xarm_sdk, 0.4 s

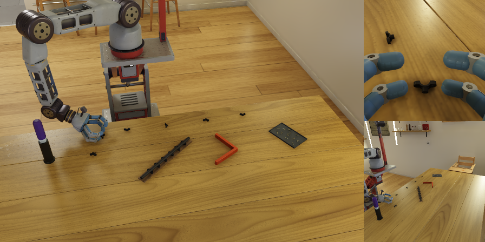R 544 -157 29, 34 83 -44, 93 -38 0, 39, tips 18 -28 131, 18 27 130, -18 27 131, -18 -27 131. Base. Camera 1806 -77 1125, -75 17 -64, 21 98 1
arm.set_servo_cartesian([544.1, -156.7, 28.8, 179.9, -63.8, 67.9])
arm.set_gripper_position(264)
arm.move_thumb(18.4, -27.8, 130.6)
arm.move_index(18.4, 27.4, 130.4)
arm.move_middle(-18.4, 27.2, 130.7)
arm.move_ring(-18.4, -27.2, 130.7)
base.move(0.0, 0.0, 0.0)

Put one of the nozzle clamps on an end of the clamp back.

arm.set_servo_cartesian([545.8, -154.0, 21.2, 179.8, -63.8, 67.8])
arm.set_gripper_position(267)
arm.move_thumb(18.4, -27.3, 131.2)
arm.move_index(18.4, 27.1, 130.5)
arm.move_middle(-18.4, 27.0, 131.2)
arm.move_ring(-18.4, -27.0, 131.1)
